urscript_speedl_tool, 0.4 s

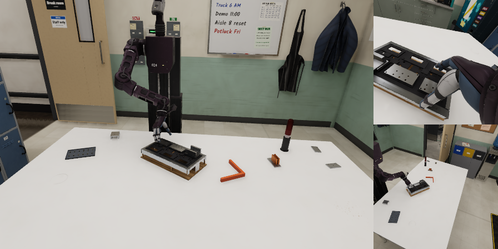R -110 569 1105, 36 90 -24, -59 2 -80, 81, tips 13 -10 103, 20 89 104, 5 90 105, -8 34 56, -18 33 50. Base. Camera 671, 1 41 91, 100 -2 0

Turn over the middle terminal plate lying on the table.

speedl(in_tool([0.013, 0.000, -0.039, 0.00, 0.00, 0.00]), a=5)
rq_move(0)
set_thumb([0.000, 0.000, 0.000])
set_index([0.000, 0.000, 0.000])
set_middle([0.000, 0.000, 0.000])
set_ring([0.000, 0.000, 0.000])
set_little([0.000, 0.000, 0.000])
set_base([0.000, 0.000, 0.000])
